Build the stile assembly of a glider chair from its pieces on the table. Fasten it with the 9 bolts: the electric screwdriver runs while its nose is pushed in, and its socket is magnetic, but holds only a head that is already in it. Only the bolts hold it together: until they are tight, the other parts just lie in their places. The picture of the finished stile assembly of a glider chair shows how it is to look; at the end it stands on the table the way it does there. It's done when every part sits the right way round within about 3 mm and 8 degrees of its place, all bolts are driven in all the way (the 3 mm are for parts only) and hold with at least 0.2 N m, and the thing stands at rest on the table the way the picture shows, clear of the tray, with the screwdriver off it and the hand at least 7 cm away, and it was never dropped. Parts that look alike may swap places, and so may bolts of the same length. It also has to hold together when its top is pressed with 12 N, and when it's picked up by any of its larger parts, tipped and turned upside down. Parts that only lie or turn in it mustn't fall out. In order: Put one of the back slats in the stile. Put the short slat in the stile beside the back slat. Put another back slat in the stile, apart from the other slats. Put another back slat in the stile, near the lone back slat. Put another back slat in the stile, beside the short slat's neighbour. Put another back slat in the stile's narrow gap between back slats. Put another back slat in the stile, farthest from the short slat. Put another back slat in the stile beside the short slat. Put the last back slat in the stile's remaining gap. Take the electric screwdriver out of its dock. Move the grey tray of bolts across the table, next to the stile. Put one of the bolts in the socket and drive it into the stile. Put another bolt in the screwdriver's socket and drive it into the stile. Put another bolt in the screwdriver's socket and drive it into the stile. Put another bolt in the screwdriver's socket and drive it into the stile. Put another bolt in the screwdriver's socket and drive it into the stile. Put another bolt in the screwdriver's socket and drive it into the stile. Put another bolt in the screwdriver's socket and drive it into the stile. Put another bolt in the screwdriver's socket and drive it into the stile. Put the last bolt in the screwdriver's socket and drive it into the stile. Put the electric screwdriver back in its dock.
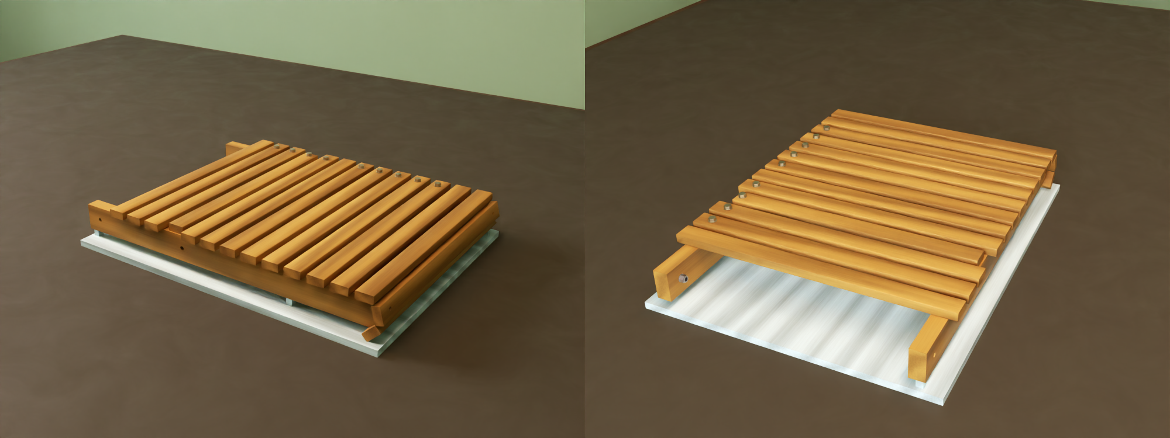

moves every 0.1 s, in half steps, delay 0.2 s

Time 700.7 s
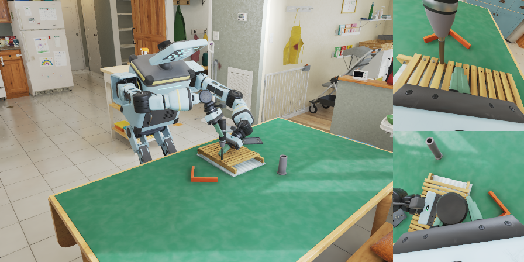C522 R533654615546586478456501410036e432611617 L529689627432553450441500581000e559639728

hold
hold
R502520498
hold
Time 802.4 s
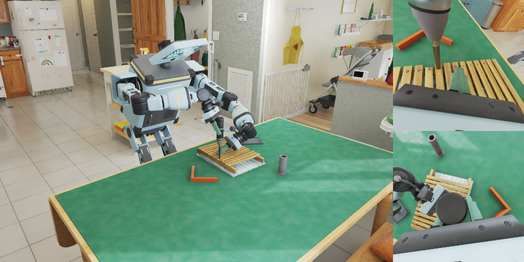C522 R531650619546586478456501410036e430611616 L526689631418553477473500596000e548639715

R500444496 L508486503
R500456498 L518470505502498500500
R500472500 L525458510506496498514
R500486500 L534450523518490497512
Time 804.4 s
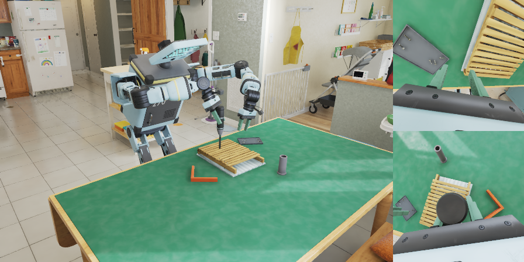C522 R531638619547586478456501410036e430605617 L569677686479598493427480434050e573598761

L540556551512442479500
L523562540509458487500e503530514
Re498490502 L517544519503474490500e501528510
L505538512
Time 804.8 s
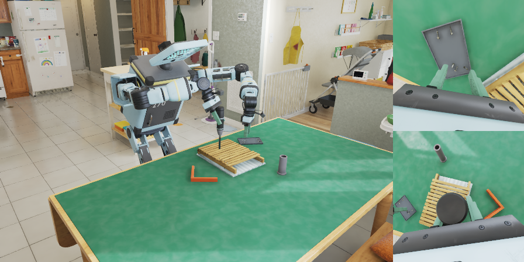C522 R531639619546586478456501410036e431606617 L578691699497600499463498407050e574604770

L502522504500496498500
L496516504
hold
L500500500
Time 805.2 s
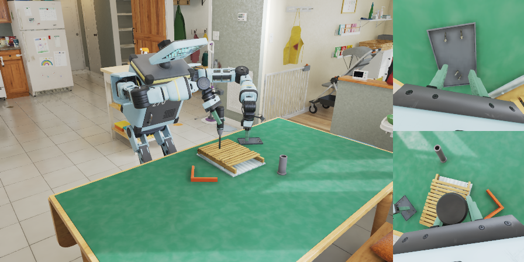C522 R531638619546586478456501410036e431605617 L579698702500600500471500404049e575609771

hold
hold
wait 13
L498500500500500500460
L496500502
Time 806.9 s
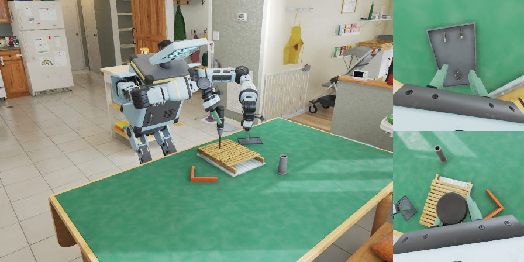C522 R531638619546586478456501410036e430605617 L579698701500600500471500404049e575609771

L496502504
L498504504
L498504502
L498504502
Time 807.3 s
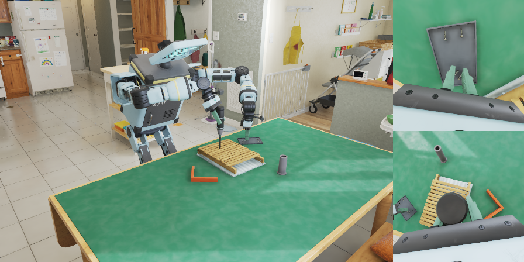C522 R531638619546586478456501410036e430605617 L578698702500600500471500404009e575609771

L498504500
L500504500
L500504500
L500506500
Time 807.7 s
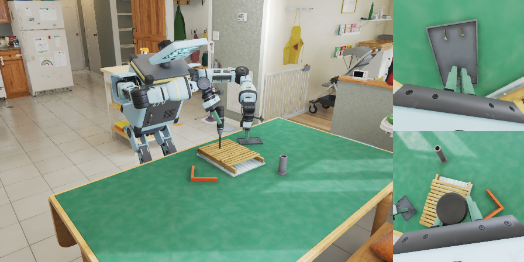C522 R531638619546586478456501410036e430605617 L578699702500600500471500404009e575609771

L498506500
L500504500
L500504500
L500504500
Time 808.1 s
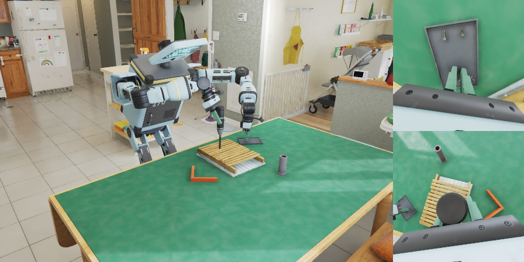C522 R531638619546586478456501410036e430605617 L578700702500600500471500404009e575610770

L500504500
L500504500
L500504500
L500504500
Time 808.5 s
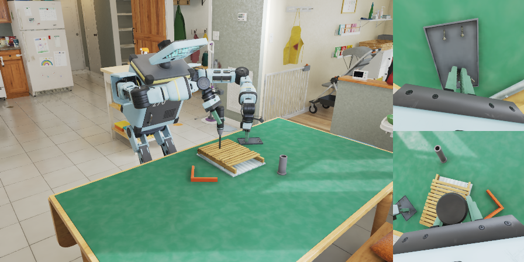C522 R531638619546586478456501410036e430605617 L578701702500600500471500404009e575610770

L500506502
L500500500
hold
hold
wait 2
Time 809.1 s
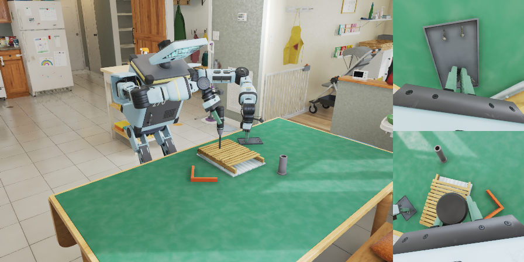C522 R531638619546586478456501410036e430605617 L578701702500600500471500404009e575610770

hold
L500500502500500500490
hold
hold
L498500500
hold
hold
L500500500
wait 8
L502500500
L506500502
L510498505
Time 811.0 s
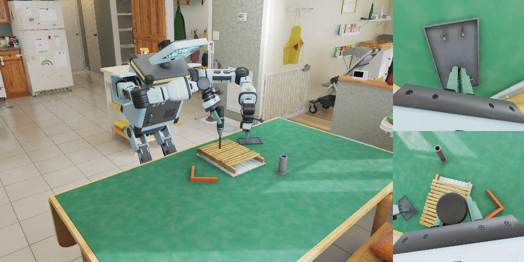C522 R531638619546586478456501410036e430605617 L578701702500600500471500404006e575610770

L513498509
L513498509
L510500507
L506500502500500500507
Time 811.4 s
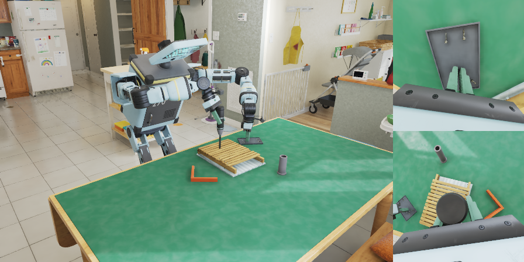C522 R531638619546586478456501410036e430605617 L580701703500600500471500404006e575610771

hold
L500500500500500500514
L500500502500500500504
L500498502500500500491
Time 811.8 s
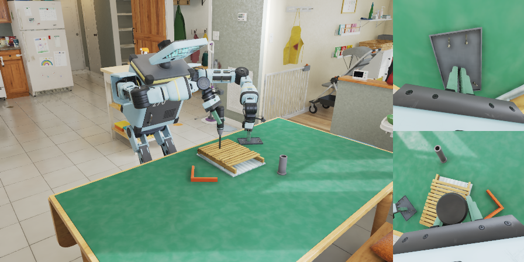C522 R531638619546586478456501410036e430605617 L581701704500600500471500404006e575611772

L500494502
L500490502
L500488500
L498488500
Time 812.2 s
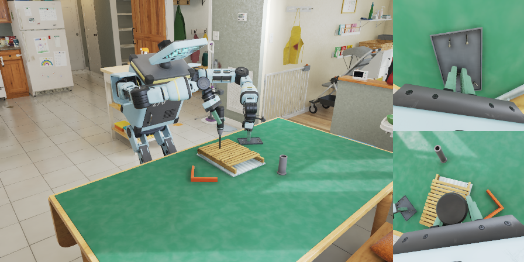C522 R531638619546586478456501410036e430605617 L582700704500600500471500404011e575610773

L498490500
L496492500500500500523
L488496503
L482498505500500500537
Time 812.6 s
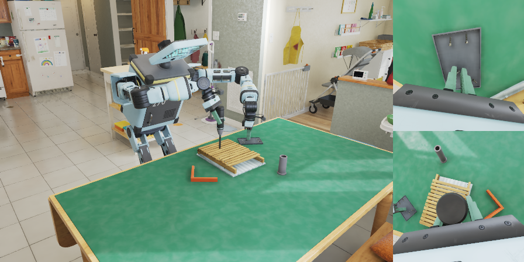C522 R531638619546586478456501410036e430605617 L581698704500600500471500404011e574610773

L479500507
L486500505
L492500503
hold
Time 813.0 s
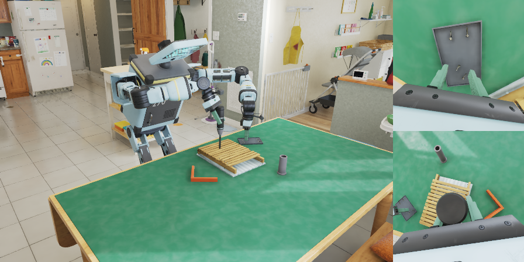C522 R531638619546586478456501410036e430605617 L578698705500600500471500404050e574609774

hold
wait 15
L500500500500508500479
L502500502500520498500
L502500504498530498463
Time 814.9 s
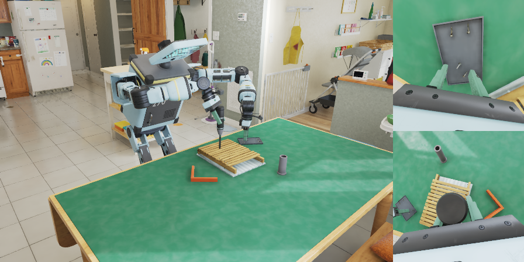C522 R531638619546586478456501410036e430605617 L577698705500600500471500404050e574609775

L502498504498532500500
L500498502500526500500
hold
L500500500
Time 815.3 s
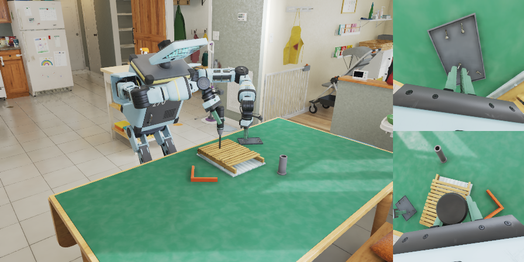C522 R531638619546586478456501410036e430605617 L577698706501600499451500413008e574610776

hold
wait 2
L500502502
hold
L498504500
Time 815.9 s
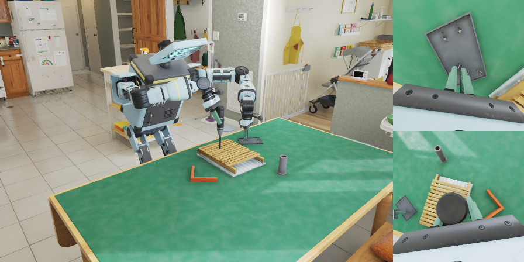C522 R531638619546586478456501410036e430605617 L577698706501600500449500414008e574610776

L500504500
L500504500e500494494
L500504500
L500504498
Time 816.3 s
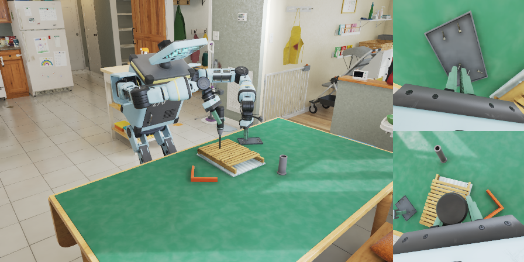C522 R531638619546586478456501410036e430605617 L577699706501600500449500414008e574610775

L500506500
hold
L500504502
L500506502
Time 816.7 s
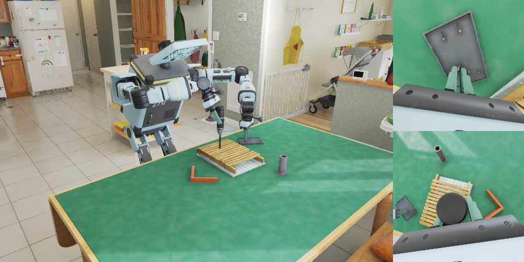C522 R531638619546586478456501410036e431605617 L577700706501600500449500414008e574609775

L500506502
L500504500
L500504500
hold
